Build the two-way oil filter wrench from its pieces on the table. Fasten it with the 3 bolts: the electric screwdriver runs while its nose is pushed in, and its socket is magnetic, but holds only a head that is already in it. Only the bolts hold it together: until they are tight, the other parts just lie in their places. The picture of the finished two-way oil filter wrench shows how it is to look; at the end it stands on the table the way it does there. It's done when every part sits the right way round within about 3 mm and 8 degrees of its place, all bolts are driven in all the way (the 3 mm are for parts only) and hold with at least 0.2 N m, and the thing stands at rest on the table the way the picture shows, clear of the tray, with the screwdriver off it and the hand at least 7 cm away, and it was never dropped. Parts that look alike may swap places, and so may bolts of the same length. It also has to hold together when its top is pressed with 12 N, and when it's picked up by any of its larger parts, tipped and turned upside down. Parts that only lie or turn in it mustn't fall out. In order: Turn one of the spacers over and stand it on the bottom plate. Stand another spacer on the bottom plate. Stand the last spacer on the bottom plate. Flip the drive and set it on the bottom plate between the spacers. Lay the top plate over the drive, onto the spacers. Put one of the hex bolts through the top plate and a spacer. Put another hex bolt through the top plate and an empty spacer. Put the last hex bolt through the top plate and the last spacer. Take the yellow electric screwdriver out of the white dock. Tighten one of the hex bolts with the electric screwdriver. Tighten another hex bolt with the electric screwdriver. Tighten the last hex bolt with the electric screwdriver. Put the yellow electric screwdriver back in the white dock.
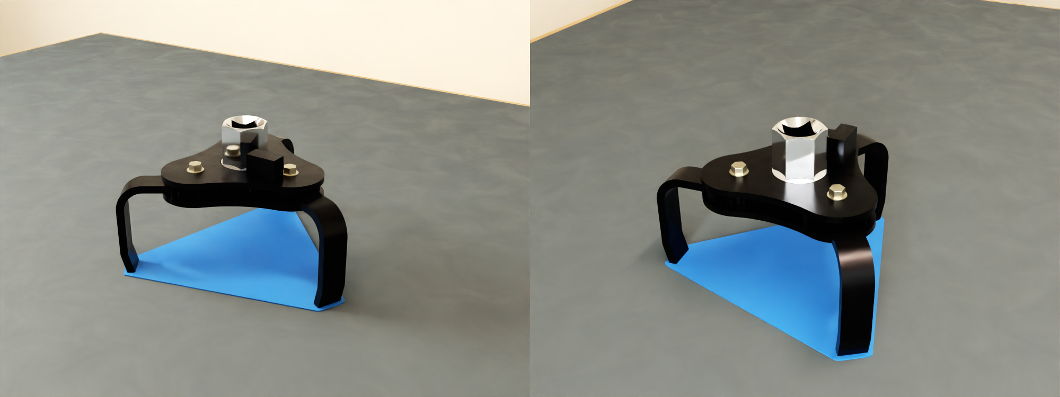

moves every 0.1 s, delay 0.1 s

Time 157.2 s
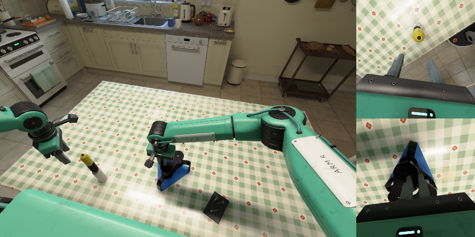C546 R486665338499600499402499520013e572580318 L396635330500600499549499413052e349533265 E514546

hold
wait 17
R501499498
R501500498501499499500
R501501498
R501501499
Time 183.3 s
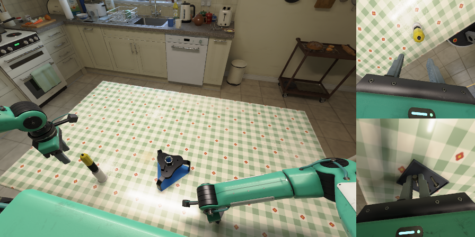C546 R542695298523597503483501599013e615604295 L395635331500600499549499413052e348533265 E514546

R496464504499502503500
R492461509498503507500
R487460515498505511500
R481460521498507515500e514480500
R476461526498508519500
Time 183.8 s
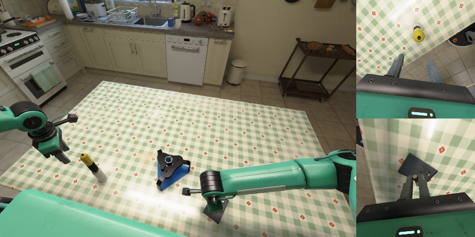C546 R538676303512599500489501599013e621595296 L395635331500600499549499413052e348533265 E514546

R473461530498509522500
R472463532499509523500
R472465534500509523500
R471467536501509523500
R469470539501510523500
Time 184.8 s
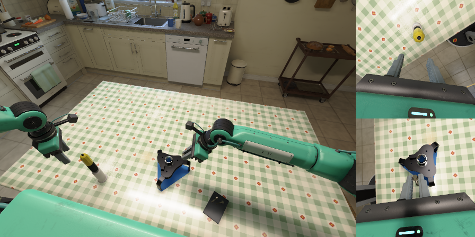C546 R506645342439579510520503598013e622600293 L395635331500600499549499413052e348533265 E514546

R484519522503505511500
R491529511502503506500
R496535503501501503500
R499536499
R500533498
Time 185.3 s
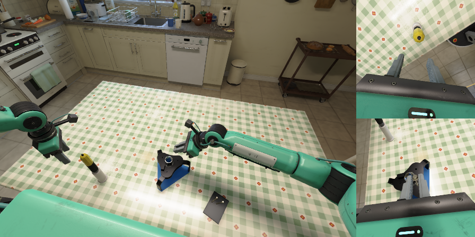C546 R500657350429569516525503597013e616610290 L395635331500600499549499413052e348533265 E514546

R500529498
R501522499
R501514499
R501506499
R501502499
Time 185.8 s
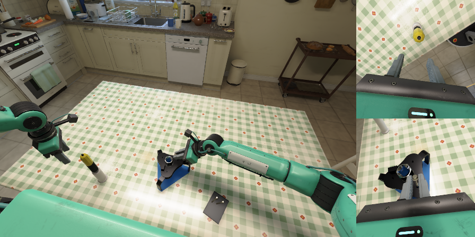C546 R500669350429569516525503597013e614615288 L395635331500600499549499413052e348533265 E514546

hold
hold
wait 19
R501500498501501500500
R502501498
R502502497501502501500
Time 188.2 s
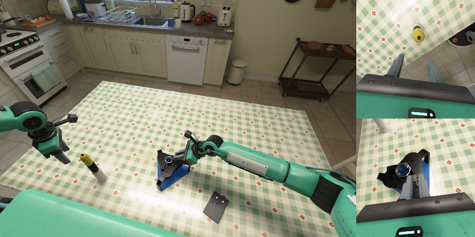C546 R501670350429569518526502596013e614615288 L395635331500600499549499413052e348533265 E514546

R502502498
R502503498
R501503499
hold
R500501498
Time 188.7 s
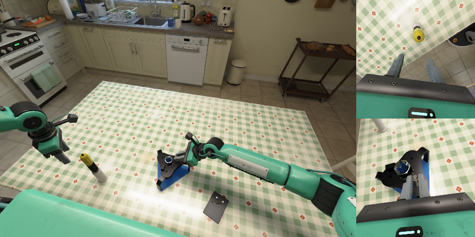C546 R501672350429568519527502596013e615616287 L395635331500600499549499413052e348533265 E514546

R500501498
hold
R499500499500501500500
hold
R500500499501500504500
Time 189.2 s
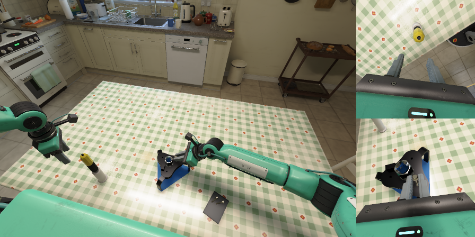C546 R500672350429568519528502596013e614617287 L395635331500600499549499413052e348533265 E514546

R501499499503500508500
R502499498504500512500
R503498498505500514500
R504499498505500515500
R504500498505500515500
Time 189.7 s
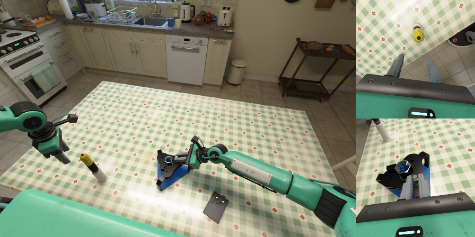C546 R502672350417551523528501596013e616624278 L395635331500600499549499413052e348533265 E514546

R504500498504500514500
R504500498503500511500
R503501499502500507500
hold
hold
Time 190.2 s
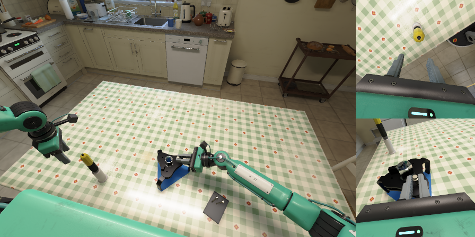C546 R503673350410535525527502596013e613634268 L395635331500600499549499413052e348533265 E514546

hold
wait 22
R502500499
R501501499
R501502499
R501503499
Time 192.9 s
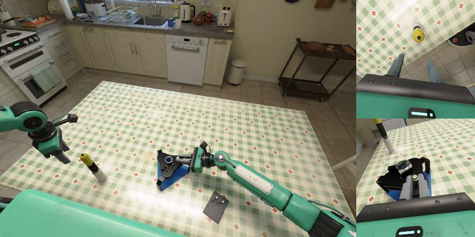C546 R503674349410536525527502596013e613634268 L395635331500600499549499413052e348533265 E514546

hold
R501501499501500500514
R501500499500500500506
R501500499
hold
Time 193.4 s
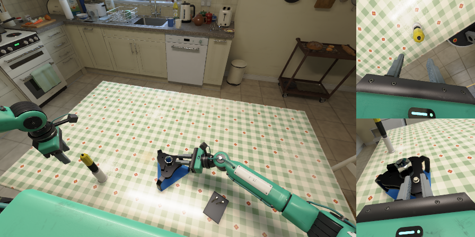C546 R503675350410536525527501596019e612634267 L395635331500600499549499413052e348533265 E514546

hold
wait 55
R501497499
R502495499
R503489498
R504483497
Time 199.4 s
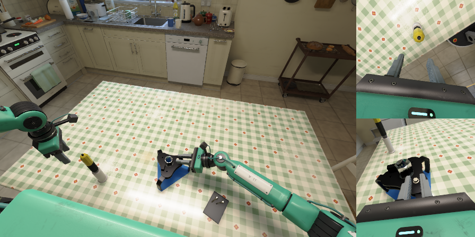C546 R503674350410536525527502596019e613633268 L395635331500600499549499413052e348533265 E514546

R505475497
R506469497
R509470494500499499500
R513476489500497498500
R522489481500494497500
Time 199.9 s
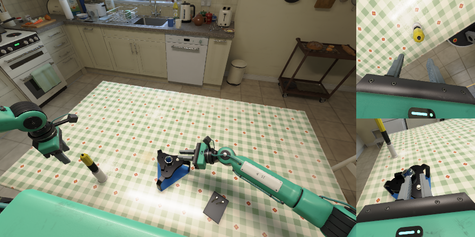C546 R506661348410537524527501596019e622626269 L395635331500600499549499413052e348533265 E514546

R531503473500492496500
R536515468499490496500
R538521466499489495500
R539524466499489495500
R539526466500489494500e519492481
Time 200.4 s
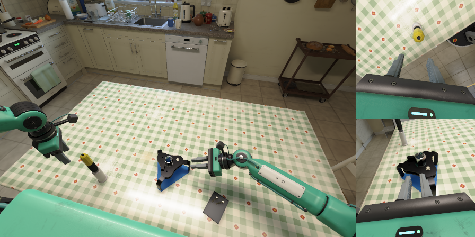C546 R523666334411544510512501599019e633622258 L395635331500600499549499413052e348533265 E514546

R539527467500489494500
R539528467500489494500
R539528467500489495500
R538528468500489494500
R535527471501490495500
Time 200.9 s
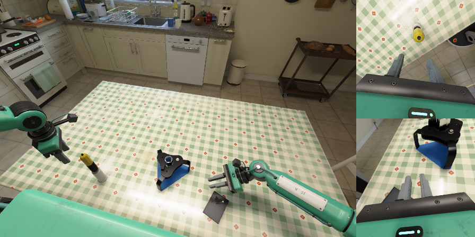C546 R543680317415553494492500600019e641618249 L395635331500600499549499413052e348533265 E514546

R529525476501492496500
R521521482500494497500
R513516488500496497500
R507512494
R503507497500499499500
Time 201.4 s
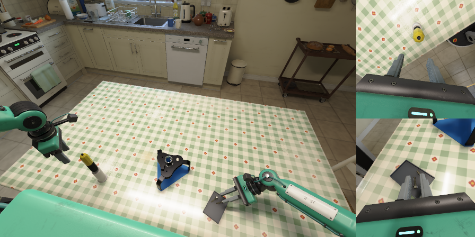C546 R554691308420558485481500598019e642618245 L395635331500600499549499413052e348533265 E514546

R500503499
hold
hold
R501499499
hold
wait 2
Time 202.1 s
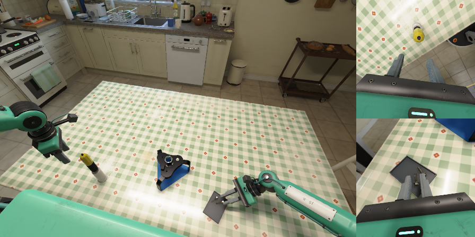C546 R554692307421559484481500598019e642618245 L395635331500600499549499413052e348533265 E514546

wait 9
R500500499
R500502498
R499505498500499500500
R499508498
R499509498
R499508498
R500506499
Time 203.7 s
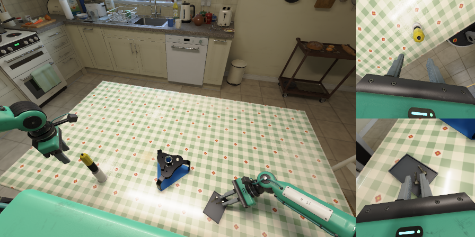C546 R554696307421559484480500598019e640620245 L395635331500600499549499413052e348533265 E514546

hold
hold
hold
R500500499501500500481
hold
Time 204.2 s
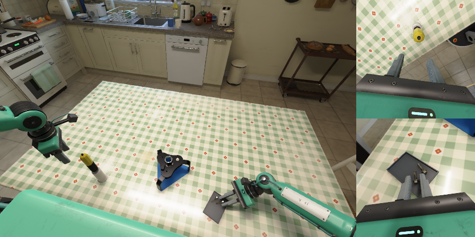C546 R554697307421559484480500598018e640621245 L395635331500600499549499413052e348533265 E514546

hold
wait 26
R501498499
R501496499
R499492501500501500500
R496487503500503499500
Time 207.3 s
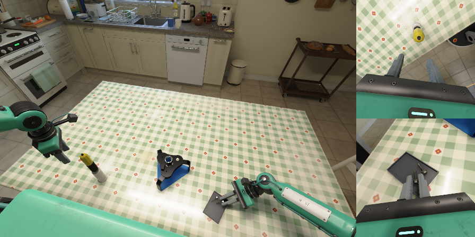C546 R554696307421559484480500598013e641620245 L395635331500600499549499413052e348533265 E514546

R492482506501508496500
R486478510501514493500
R482477514501520491500
R478476517500523490500
R477476519499525489500
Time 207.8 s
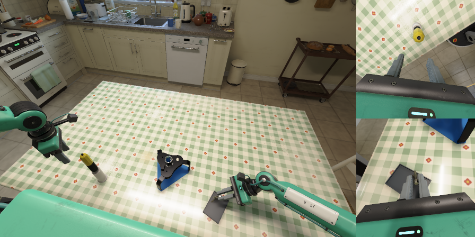C546 R547687312426567502503500600013e645614246 L395635331500600499549499413052e348533265 E514546

R476476519498526489500e494502513
R477477518497526489500
R476477519496527489500
R475476521495529488500
R474476521493531488500
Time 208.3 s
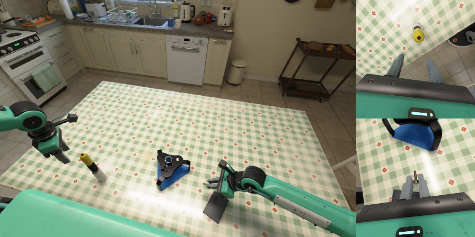C546 R534675322448581527546501589013e636621255 L395635331500600499549499413052e348533265 E514546

R474476521492532489500
R473477520490531490500
R472478519489531490500
R470481518488531491500
R468483518487530493500e439496550
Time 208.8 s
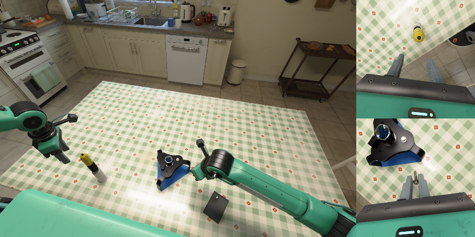C546 R520663332481593531586501551013e608631275 L395635331500600499549499413052e348533265 E514546

R466486517486530495500e447480554
R466488517486530496500e453470553
R465492517486530498500e455468546
R464495517486530500500e454471537
R463498517487530502500
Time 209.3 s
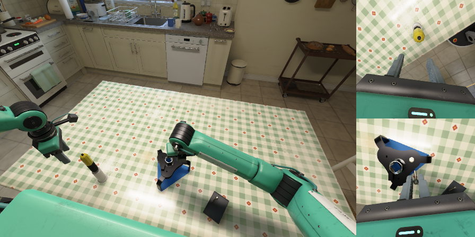C546 R502658342500599511600500499013e583618299 L396635331500600499549499413052e349533265 E514546

R463501517487529503500e450490514
R467507515489525503500e459489511
R473514513492521503500
R482521509495514503500
R490523504498508503500
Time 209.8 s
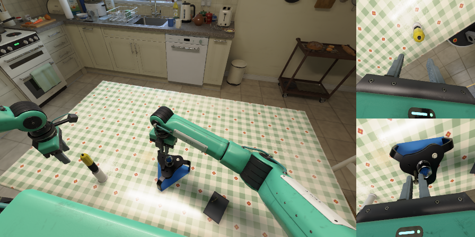C546 R485662351497600491589499455013e564615304 L396635330500600499549499413052e349533265 E514546

R497519501
R500513500500501501500
R501506499
hold
hold
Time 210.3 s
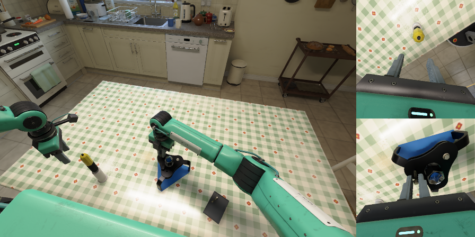C546 R483670352494599489587500451013e562617302 L396635330500600499549499413052e349533265 E514546

hold
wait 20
R501501500
R501503500501500499500
R501503500
R501502499
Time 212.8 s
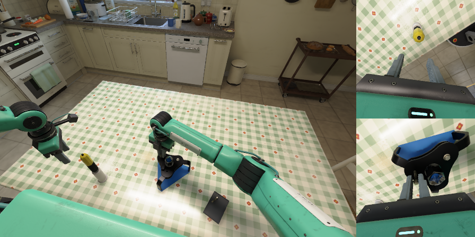C546 R483671352495599490587500451013e562617302 L396635330500600499549499413052e349533265 E514546

R501502499
R501502498
R500502498
R500501498
R499500497
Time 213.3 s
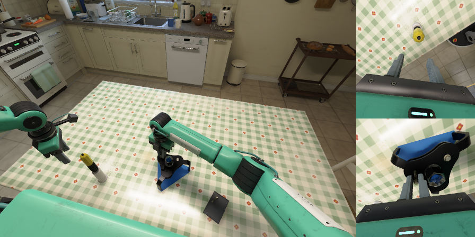C546 R484671352495599490587499451013e561617302 L396635331500600499549499413052e349533265 E514546

R499500497499500501500
R499500498495500503500
R500500499491500506500
R500500499488500507500
R500500500487500508500
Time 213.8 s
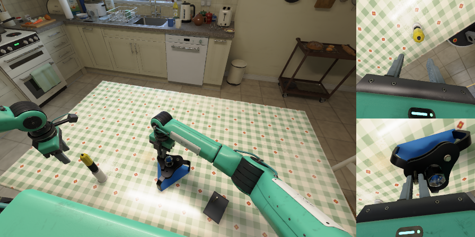C546 R484672352491598482587499451013e560617302 L396635330500600499549499413052e349533265 E514546

R501501500486500509500
R501501500486500509500
R501501500488500507500
R501501500491500505500
hold
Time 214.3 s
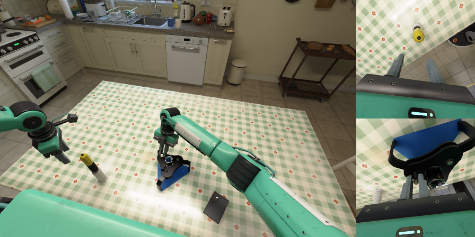C546 R484673353479589461587499451013e555615303 L396635330500600499549499413052e349533265 E514546

hold
R500499499500500501500
hold
hold
hold
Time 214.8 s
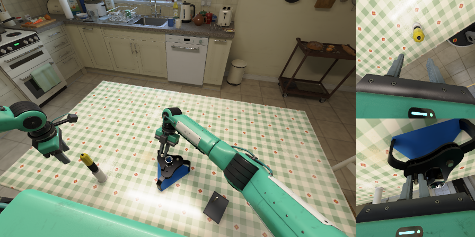C546 R484673354477588458587499451013e555614303 L396635330500600499549499413052e349533265 E514546

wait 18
R500500498
R501502498
R501503499
R501503499
R501501498500500500514
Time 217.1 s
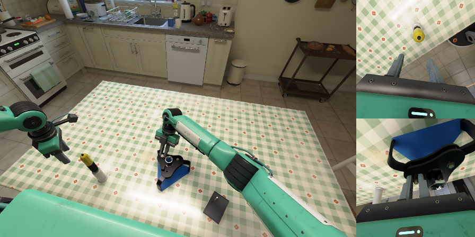C546 R485674354477588458587500451013e555615303 L396635330500600499549499413052e349533265 E514546

R501500498500500500506
hold
hold
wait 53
R501497499
R501493500
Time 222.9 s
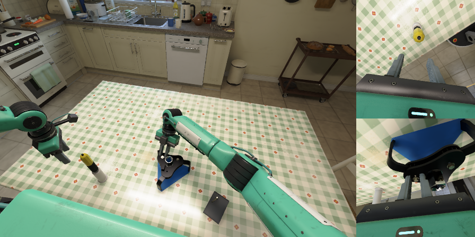C546 R485674354477588458587500451019e555615303 L396635330500600499549499413052e349533265 E514546

R501487500
R501481500
R502476500
R504474499500501500500e509491507
R508477495
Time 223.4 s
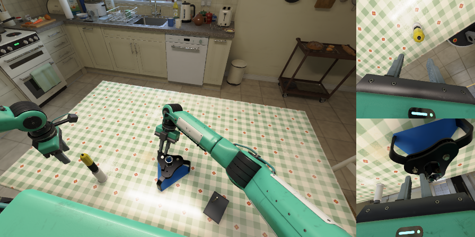C546 R485665354477588459587500451019e558612305 L396635330500600499549499413052e349533265 E514546

R514481490500502500500e524500501
R523486483500504501500
R531491477499506501500
R538497472499507501500
R542501470499508500500
